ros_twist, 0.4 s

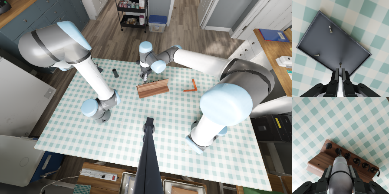R 401 89 174, 2 2 -100, 80 -60 0, 35. L 491 634 44, -4 -2 -100, 35 -94 0, 5. Camera -100 9 842, 42 6 -91, 15 -99 0

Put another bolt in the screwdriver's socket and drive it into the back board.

right_twist: {linear: {x: 0.001, y: 0.001, z: -0.001}, angular: {x: 0.00, y: 0.00, z: 0.00}}
right_gripper: {position: 0.026}
left_twist: {linear: {x: 0.000, y: 0.000, z: 0.000}, angular: {x: 0.00, y: 0.00, z: 0.00}}
left_gripper: {position: 0.008}
